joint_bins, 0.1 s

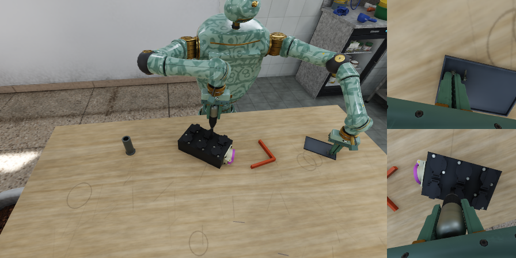R joints 116 40 -91 108 -119 114 40, 498 -166 224, 7 -1 -100, -16 -99 0, 34. L joints 108 44 -130 59 134 -72 173, 601 437 15, 0 0 -100, -57 -82 0, 3. Torso joints 230. Base. Camera 1116 -328 797, -69 8 -72, 12 99 1

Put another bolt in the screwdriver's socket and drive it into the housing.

128 128 128 128 128 128 128 57 129 128 128 129 128 127 129 10 128 128 128 128
